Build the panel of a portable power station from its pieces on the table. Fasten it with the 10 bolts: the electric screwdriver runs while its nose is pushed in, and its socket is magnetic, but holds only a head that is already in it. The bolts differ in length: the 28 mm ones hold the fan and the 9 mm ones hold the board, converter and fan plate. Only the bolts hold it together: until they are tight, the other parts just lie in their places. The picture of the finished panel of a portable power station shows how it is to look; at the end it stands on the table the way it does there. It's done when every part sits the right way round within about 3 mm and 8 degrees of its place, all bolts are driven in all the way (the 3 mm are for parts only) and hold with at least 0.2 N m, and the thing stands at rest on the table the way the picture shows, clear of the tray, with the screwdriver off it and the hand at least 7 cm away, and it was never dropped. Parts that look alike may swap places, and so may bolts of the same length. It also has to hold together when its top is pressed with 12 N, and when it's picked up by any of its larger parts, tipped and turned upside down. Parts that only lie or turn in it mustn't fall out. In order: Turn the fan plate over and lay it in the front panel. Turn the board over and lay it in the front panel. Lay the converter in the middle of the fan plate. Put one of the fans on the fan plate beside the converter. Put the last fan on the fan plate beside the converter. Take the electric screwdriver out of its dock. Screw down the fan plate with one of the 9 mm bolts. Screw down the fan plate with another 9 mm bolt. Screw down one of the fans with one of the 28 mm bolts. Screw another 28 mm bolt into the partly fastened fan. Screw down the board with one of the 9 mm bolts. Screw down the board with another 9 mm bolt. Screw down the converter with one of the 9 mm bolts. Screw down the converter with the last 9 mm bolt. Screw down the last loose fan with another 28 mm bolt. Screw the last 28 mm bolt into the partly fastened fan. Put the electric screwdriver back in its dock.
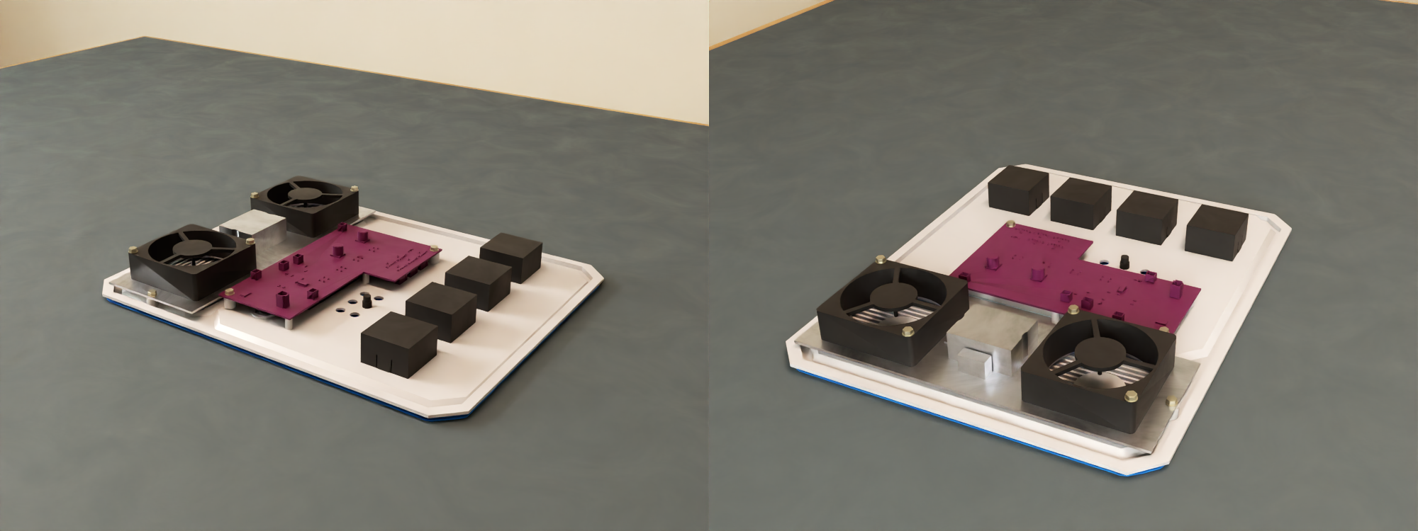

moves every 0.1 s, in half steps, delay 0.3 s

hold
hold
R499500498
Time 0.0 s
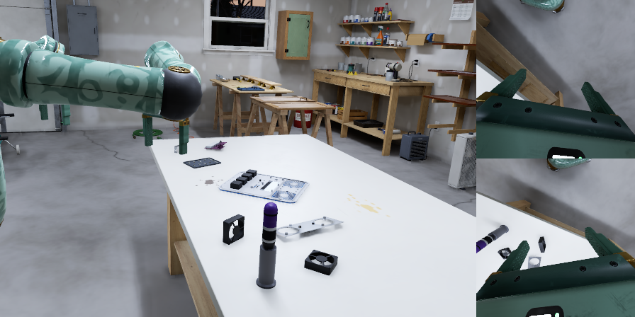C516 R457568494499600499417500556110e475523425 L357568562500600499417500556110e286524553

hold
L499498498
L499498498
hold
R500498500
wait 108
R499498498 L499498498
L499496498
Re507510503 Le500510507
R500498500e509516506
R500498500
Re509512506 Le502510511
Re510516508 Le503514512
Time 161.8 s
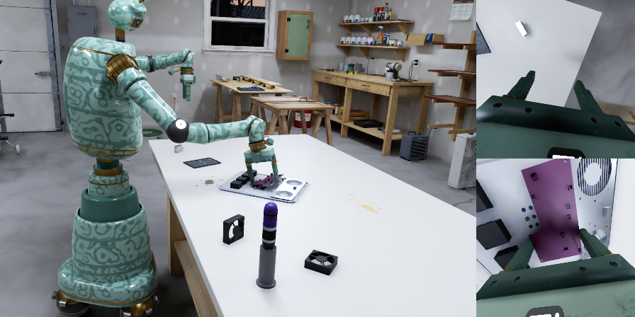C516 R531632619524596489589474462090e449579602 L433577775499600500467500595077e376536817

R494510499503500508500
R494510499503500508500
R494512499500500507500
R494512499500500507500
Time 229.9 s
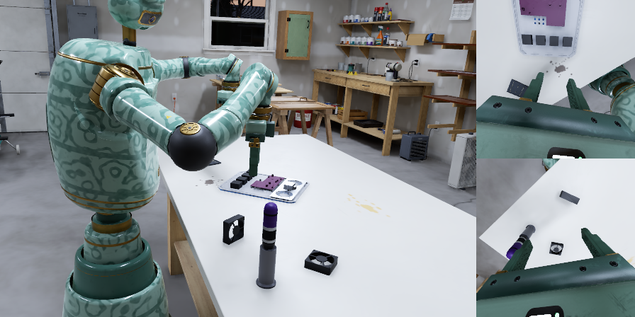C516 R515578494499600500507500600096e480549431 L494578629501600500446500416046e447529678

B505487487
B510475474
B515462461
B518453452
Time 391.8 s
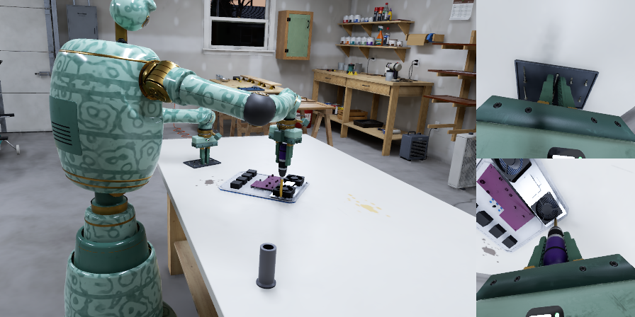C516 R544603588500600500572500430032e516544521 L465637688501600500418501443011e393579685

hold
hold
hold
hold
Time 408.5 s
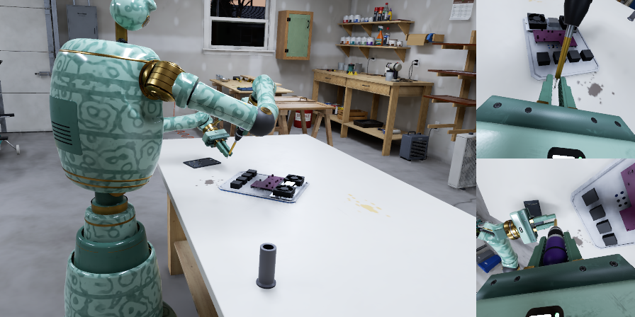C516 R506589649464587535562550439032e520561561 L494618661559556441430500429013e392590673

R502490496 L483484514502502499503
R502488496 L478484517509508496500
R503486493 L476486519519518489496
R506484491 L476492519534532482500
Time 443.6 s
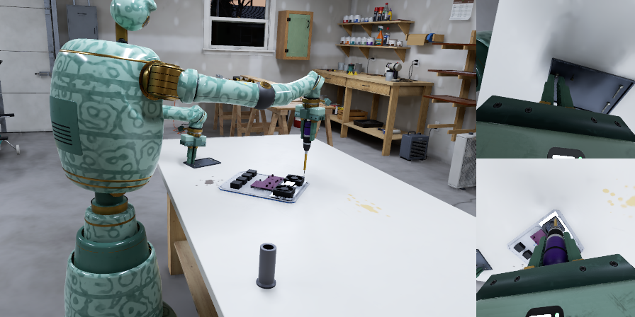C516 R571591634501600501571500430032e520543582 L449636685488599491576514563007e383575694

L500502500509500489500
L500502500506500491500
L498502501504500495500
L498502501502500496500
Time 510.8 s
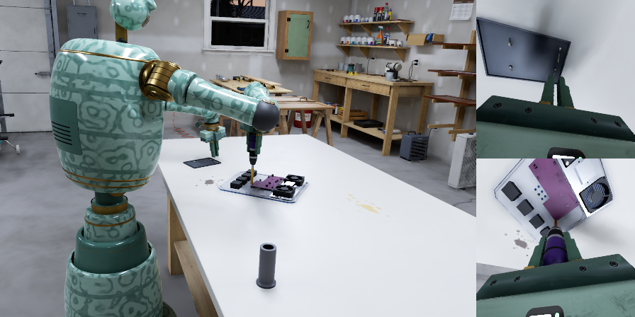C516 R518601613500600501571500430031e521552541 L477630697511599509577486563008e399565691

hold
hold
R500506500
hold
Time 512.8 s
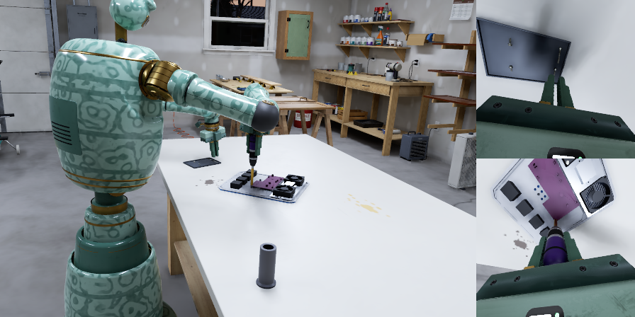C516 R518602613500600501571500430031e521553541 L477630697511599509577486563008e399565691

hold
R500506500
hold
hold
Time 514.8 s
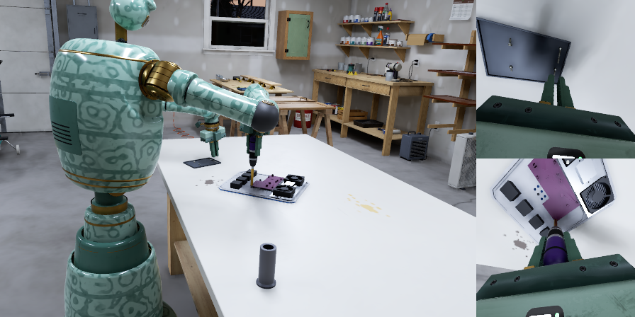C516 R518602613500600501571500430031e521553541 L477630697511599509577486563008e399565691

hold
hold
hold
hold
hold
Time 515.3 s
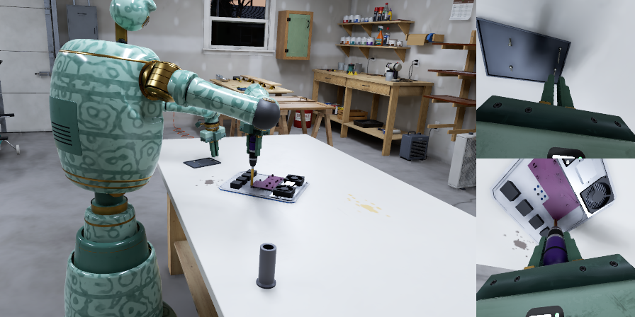C516 R518602613500600501571500430031e522551541 L477630697511599509577486563008e399565691

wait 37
L499500498
R499502498 L488500486499500503500
R499496498 L472502470498500504500e482500512
R499480498 L460504455495500506500
R500464500 L448502446491500511500
R500452500 L448502446489498512500
R499456498 L454500454492498513500
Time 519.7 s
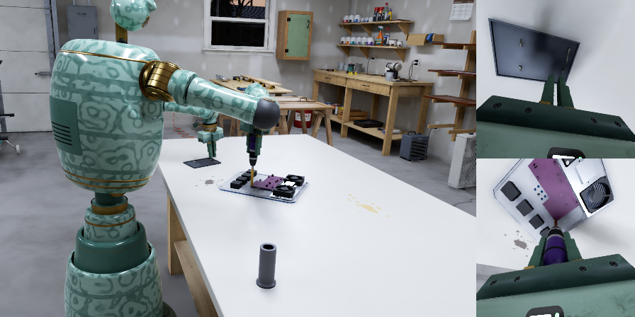C516 R518602613500600501571500430031e522551541 L474630694509599508577488563008e397565693

R500470500 L470500470495498511500
R500486500 L487498487
hold
hold
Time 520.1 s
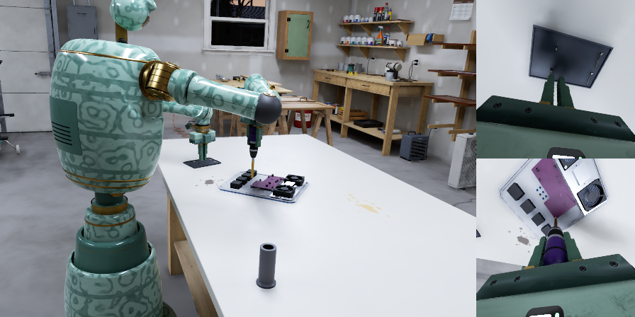C516 R518594613501600501571500430031e523547541 L464631683501600502577498564008e392566695

hold
L500500500
hold
hold
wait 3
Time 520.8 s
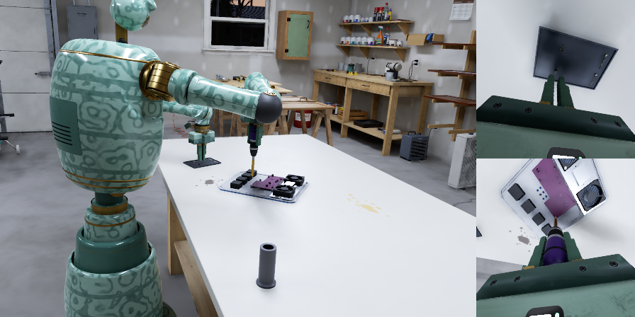C516 R518592613501600501571500430031e523546541 L462631681499600501576500564008e392566695

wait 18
L499498498500500500504
L499504498
L499510498499502498500
L498518497499504498500
L496522498499506498500
L499520498
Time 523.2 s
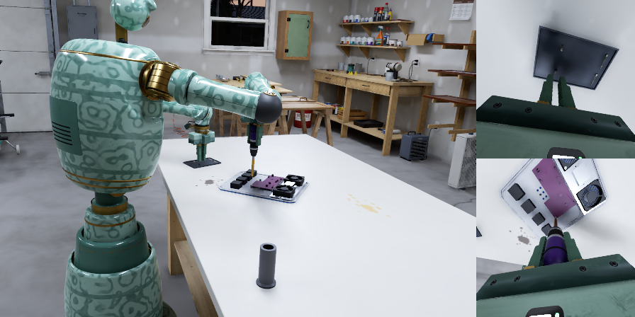C516 R518592613501600501571500430031e523546541 L462632681499600501577500564012e392566695

L499514498
L499508498
L498506501
L498504501
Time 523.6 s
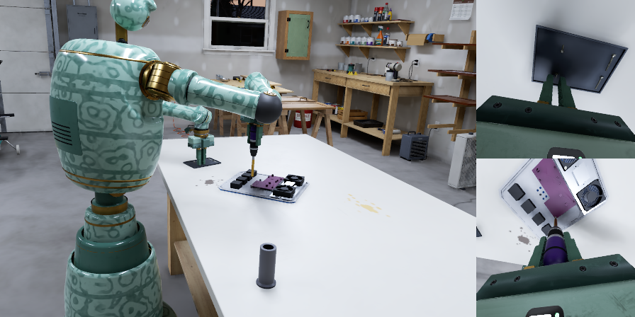C516 R518592613501600501571500430031e523546541 L462636681500600500579500562012e391569694

hold
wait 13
L499502498500500500488
R497494509502500503500
R493490522507500507500
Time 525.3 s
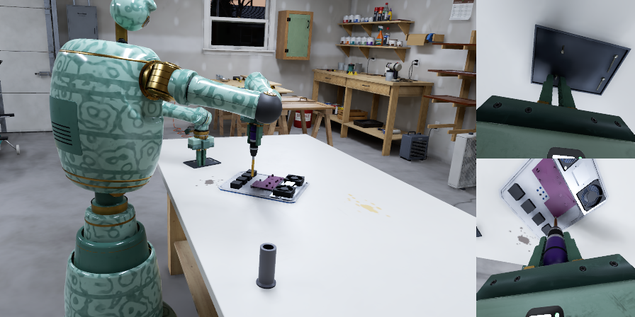C516 R518592613501600501571500430031e523546541 L462637681500600500579500562012e391570694

R487480545513500513500
R482470566519500521500
R479462582525500526500
R476460589530500530500 L498500501
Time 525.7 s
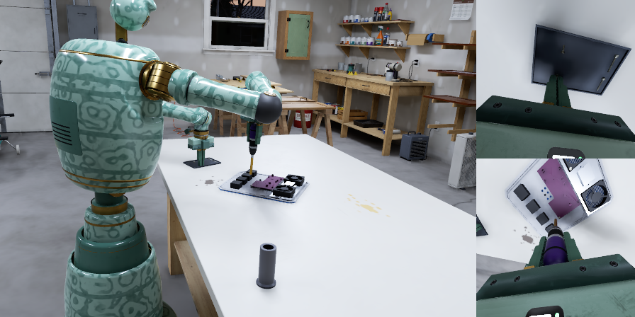C516 R517591616497600504571505430031e523546542 L462637681500600500579500562001e391570694

R475460585531500527500 L498494501
R477462576528502527500 L498486501
R481470557521502520500 L501476497497494499500
R488482535513500513500 L505468494494484499500
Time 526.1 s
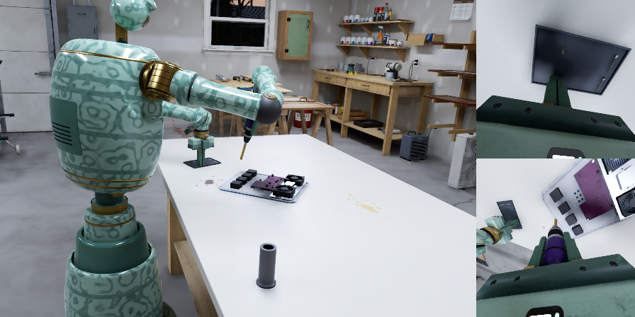C516 R513584634477595523568532434031e524549550 L462637681500600500579500562001e391570694

R494490516 L510468490490470500500
R498494504504500502500 L514474485483454500500
L519480482478442500500
L522482483478436500500
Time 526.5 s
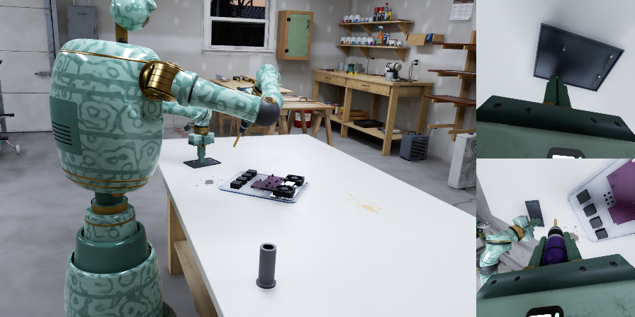C516 R510579644466588534562548439031e523552557 L462633681500600498575501566001e391568695

R499498498 L523484484478434503500
L522486483476432504500
L522486483476432507500
L522486483474434508500
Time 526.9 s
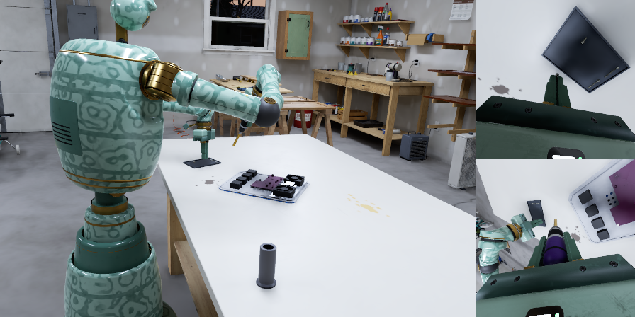C516 R510579645465587536562550439031e523552557 L467628677504598483537514592001e392566695

L524484481475434510500
L522486483475434510500
L522486483475434513500
L521488485471434515500
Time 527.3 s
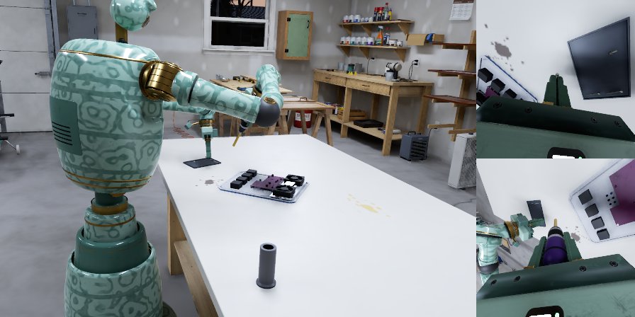C516 R510579645465587536562550439031e523552557 L472625673511594469487533594001e394566695

L524488486471436515500
L525490483471436515500
L525490483471436518500
L523492487469438519500
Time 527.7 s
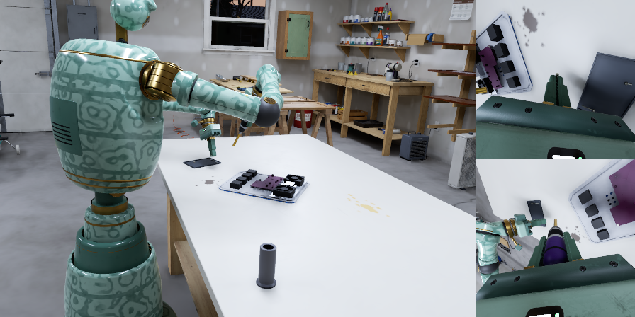C516 R510579645465587536562550439031e523552557 L477622670520589458441545567001e394566694

L523492487469440519500
L523492487469440519500
L523492487469442519500
L523494487468442520500
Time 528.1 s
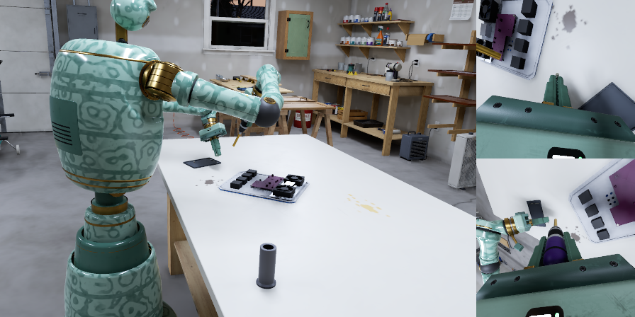C516 R510579645465587536562550439031e523552557 L483621667530582451413545522002e394567694

L521494488466442521500
R498500501 L520494486465442519500
R495506503 L518494488466446518500
R492514506 L518494488469452519500
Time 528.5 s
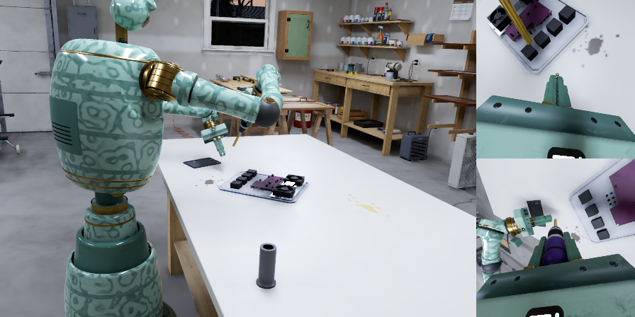C516 R510579645465587536562550439031e523552557 L488619664540575447409530472002e394568693

R490520507 L514496493476462514500
R487524509 L510498493484476509500
R490522510 L503498498491488504500
R492514506
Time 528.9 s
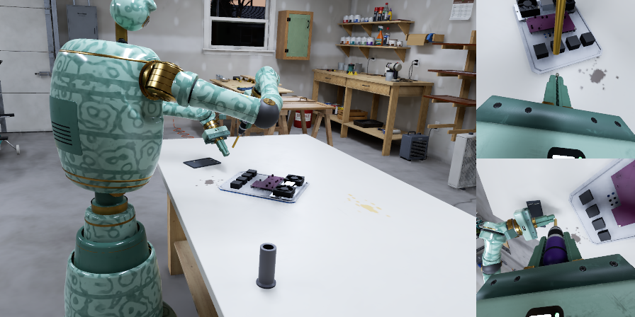C516 R509581646465587536562550439031e523553557 L492618662550568447424506435002e393570693

R494506502 L500498500
L499496498
hold
hold
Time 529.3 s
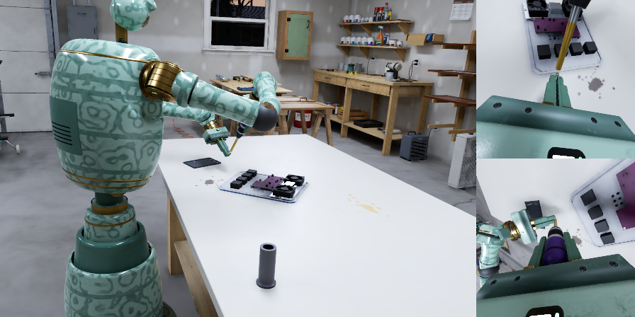C516 R507586647465587536562550439031e522556559 L493618661553567448430500429002e393570693

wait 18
R498500501
R497502499
R496504501
R494504502
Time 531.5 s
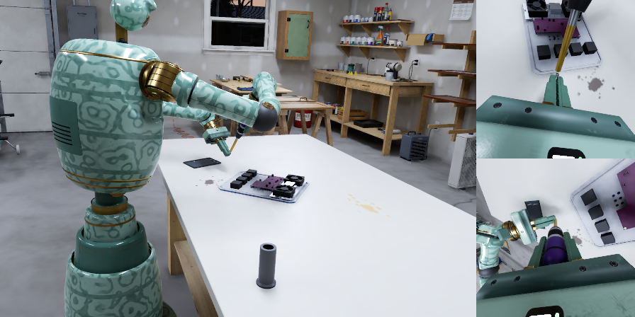C516 R507586648465587536562550439031e522557559 L493618661553567448430500429002e393570693

R495506503
R495506503
R494508502
R494510502
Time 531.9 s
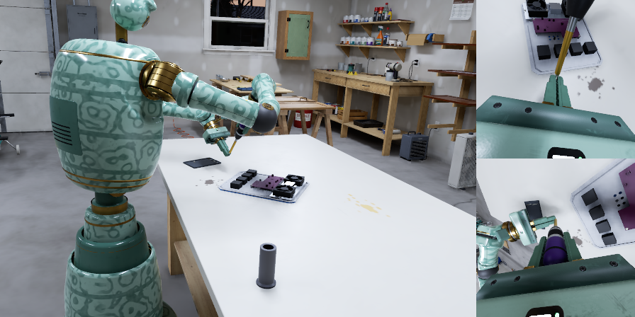C516 R506587648466587536562550439031e521557559 L493618661553567448430500429002e393570693

R494510502 L502494496
R495510503
R495508503
R494506502
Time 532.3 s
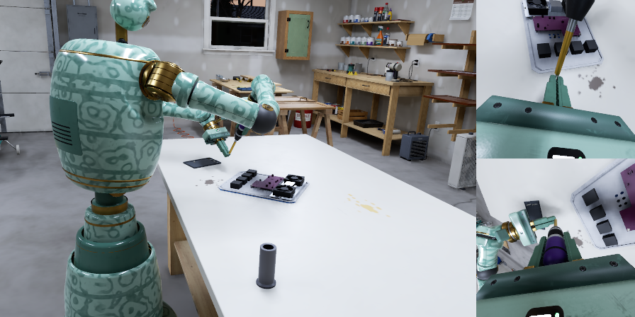C516 R505588649466587536562550439031e521558559 L493619662552568448430500429002e392570693

hold
R497502499
R499500498
R501498497
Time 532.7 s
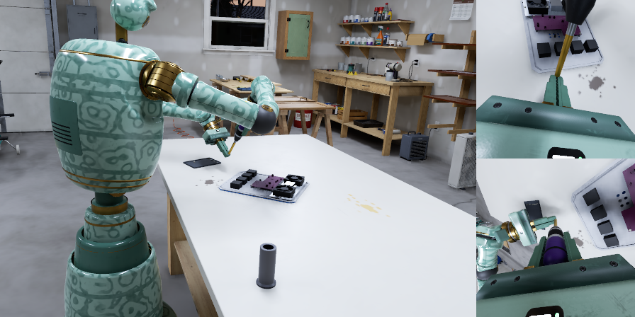C516 R505589649465587536562550440031e521559560 L493619662552568448430500429002e393570693

R501498497
R499498498
hold
hold
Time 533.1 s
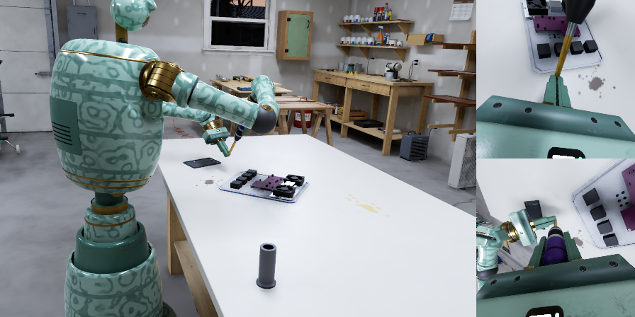C516 R505589649465586536562550440031e521558559 L493619661552568448430500429002e393570693

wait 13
R499500498
R501494497
R504490495
R504486495
R505486494
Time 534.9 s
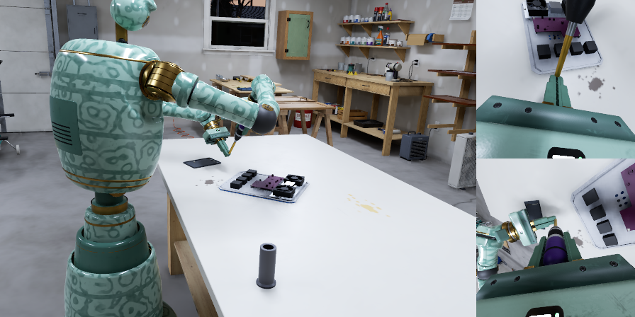C516 R505588649465587536562550440031e521558559 L493618661553567448430500429002e393570693

hold
R499494498
hold
hold
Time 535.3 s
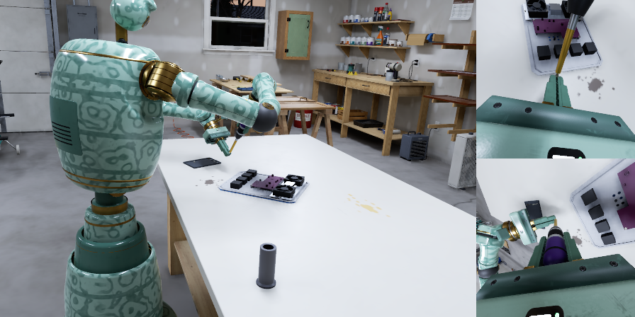C516 R506586648465587536562550439031e522557559 L493618661553567448430500429002e393570693

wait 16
R500498500
R500500500
R497502499
R497504499
R497504499
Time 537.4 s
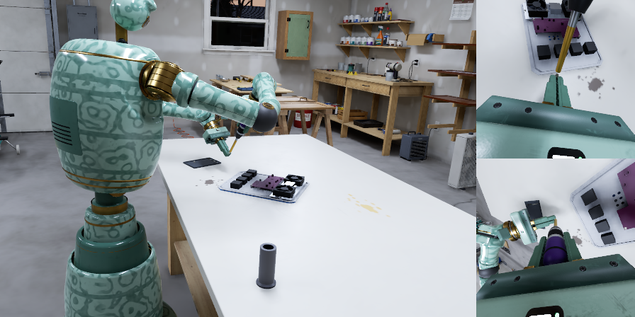C516 R506586648465587536562550439031e522557559 L493618661553567448430500429002e393570693

R498504501
R497504502
R494504502
R494506502
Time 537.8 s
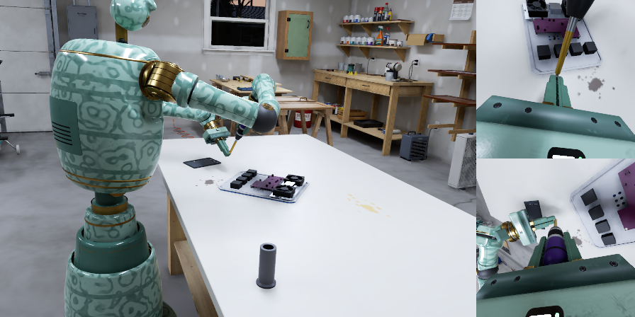C516 R506588648465587536562550439031e521557559 L493618661553567448430500429002e393570693

R494508502
R495510503
R495510503
R494508502
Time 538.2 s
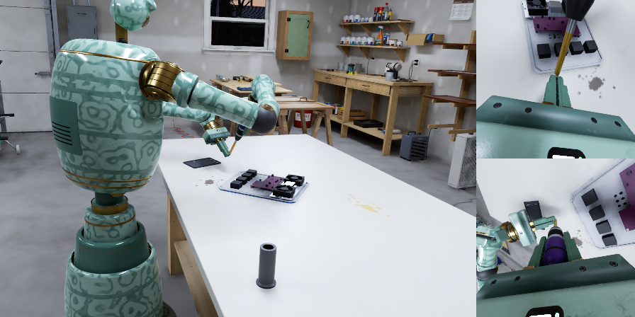C516 R506589648466587536562550439031e521558559 L493619662552568448430500429002e393570693

hold
hold
hold
R497500499
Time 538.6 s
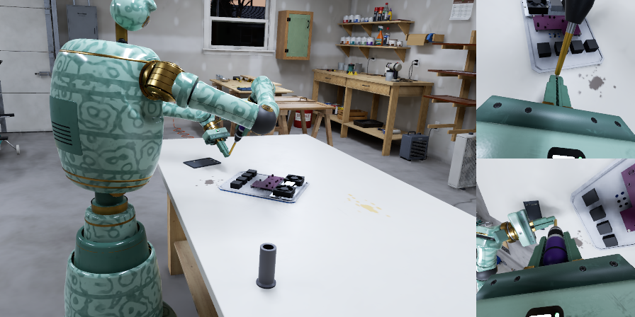C516 R505590649465587536562550440031e521559559 L493619662552568448430500429001e393570693

R499498498
R499498498
hold
R497500499
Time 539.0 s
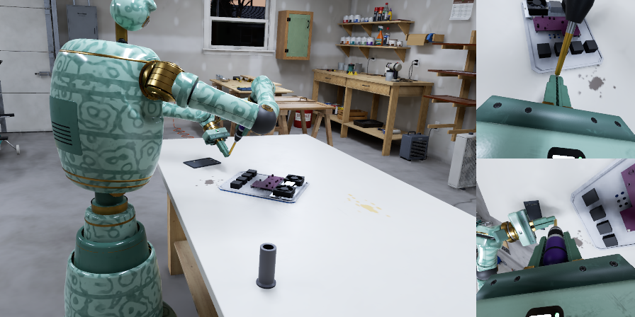C516 R505589649465587536562550440031e521559559 L493619662553567448430500429002e392571693

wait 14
R499500498
R501494497
R502490496
R504486495
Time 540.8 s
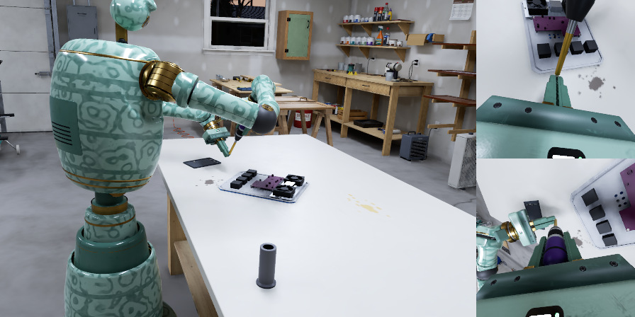C516 R506589648465587536562550439031e521558559 L493619662552568448430500429002e393570693

R504488495
hold
hold
hold
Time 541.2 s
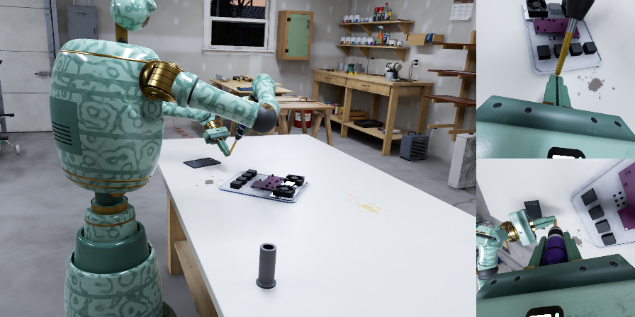C516 R506588648465587536562550439031e521557559 L493618661553567448430500429002e393570693

hold
R499496498
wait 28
R499496498
R499494498 L498498501502500499500
R501492497 L497498502506506498500
R501492497 L491498504513516494500
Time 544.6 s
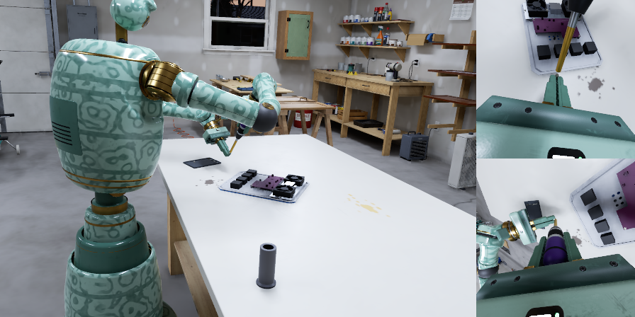C516 R507587647465587536562550439031e522557558 L493618661553567448430500429002e393570693

R502492499 L486500507522528490500
R502492499 L479502512533542485500
R502492496 L476502514539550483500
R501492494 L472502516541554482500
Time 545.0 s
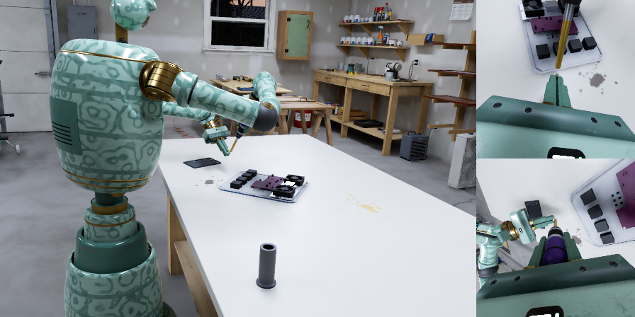C516 R507586647465587536562550439031e522556558 L492618662551568448426505433002e392570693

R502490496 L471504518542558483500
R501490497 L472504516540558485500
R501492497 L474506518538558484500
R502492496 L474508518534560486500e500484507
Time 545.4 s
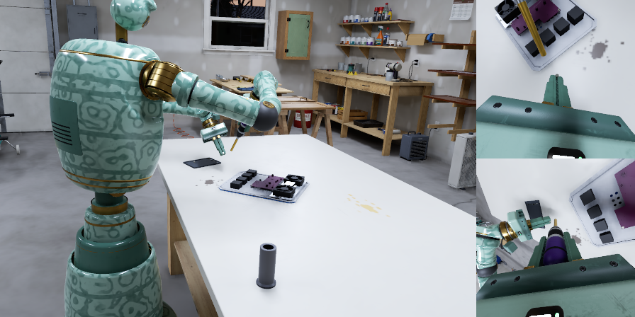C516 R507584647465587536562550439031e522556558 L487619665542577452409533473002e392568694

R502490496 L472506516535560488500
R502490496 L472506516534560489500
R501490494 L471508518532562490500
R502490496 L472510519530562491500
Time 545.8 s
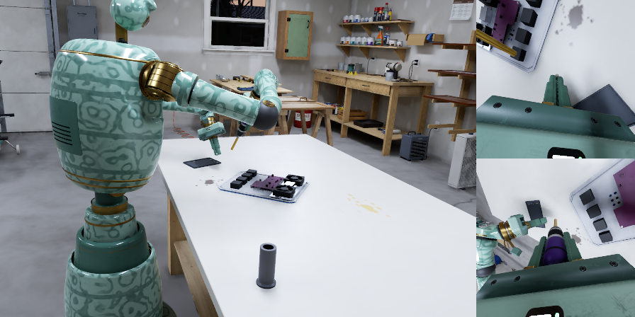C516 R508583646465587536562550439031e522555558 L481620669531586459413543525002e392565696

R502492496 L474512518530564491500
R502492496 L474512518530564494500
R502490496 L472512519528564495500
R501490497 L473514521526564499500
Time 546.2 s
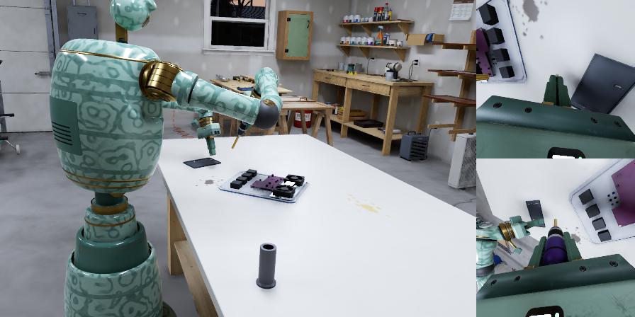C516 R509582645465587536562550439031e522554557 L475622673521592468439538570002e392564697

R501492497 L472516519524566500500
R501492497 L472516519524570500500
R501492497 L472518519524570503500
R501494497 L474518518522566504500
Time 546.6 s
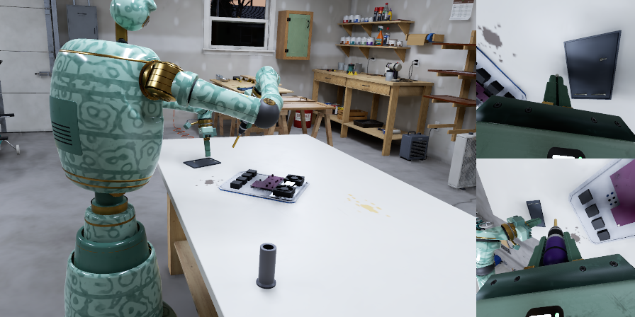C516 R509580645465587536562550439031e523553557 L469626678511597480482522596002e392563697

R502494499 L477516516521558505500
R502494499 L482512512515544504500
L488506508509528503500
R499496498 L493502505504514502500
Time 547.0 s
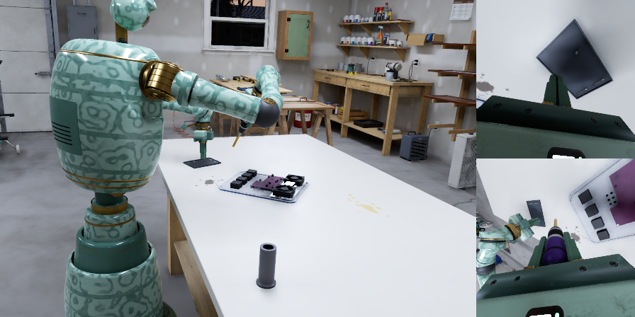C516 R509579645465587536562550439031e523553556 L464629681503600492527507596002e392563697

hold
hold
hold
hold
